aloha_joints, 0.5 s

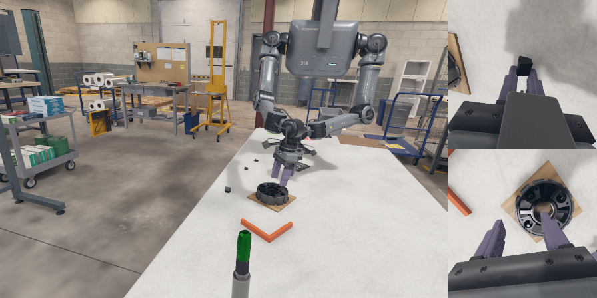R joints 30 3 -16 62 -46 -87 -58, 568 -166 116, 7 -14 -99, -89 -45 0, 60. L joints 14 3 -61 79 -29 -71 -37, 328 -100 36, 16 -12 -98, -79 58 -20, 20. Torso joints 558. Base. Camera 1465 -240 549, -93 -16 -34, -18 98 4
[0.247, 0.045, -1.059, 1.382, -0.502, -1.244, -0.646, 0.21, 0.523, 0.058, -0.273, 1.076, -0.809, -1.521, -1.014, 0.64, 0.558, 0.000, 0.000, 0.000]

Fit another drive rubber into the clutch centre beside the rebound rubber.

[0.177, 0.016, -0.927, 1.535, -0.616, -1.410, -0.652, 0.12, 0.524, 0.058, -0.273, 1.076, -0.809, -1.521, -1.014, 0.64, 0.558, 0.000, 0.000, 0.000]
